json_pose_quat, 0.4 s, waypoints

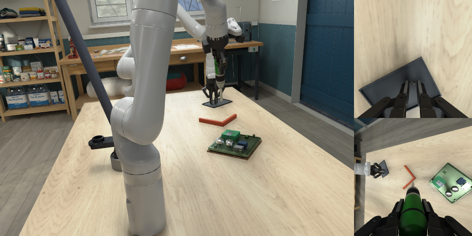R 387 110 1061, 18 44 -88, 4 -90 -44, 37. L 483 558 789, 0 0 -100, -100 0 0, 15. Camera 71 -945 1265, 12 93 -34, 99 -16 -7
{"right": {"position": [0.387, 0.110, 1.061], "rotation": [0.225, -0.970, 0.003, -0.091], "gripper": 0.037}, "left": {"position": [0.483, 0.558, 0.789], "rotation": [0.001, -0.707, 0.707, 0.000], "gripper": 0.015}}

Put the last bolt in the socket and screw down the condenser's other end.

{"right": {"position": [0.387, 0.110, 1.062], "rotation": [0.227, -0.970, 0.003, -0.092], "gripper": 0.028}, "left": {"position": [0.484, 0.558, 0.807], "rotation": [0.002, -0.707, 0.707, 0.000]}}
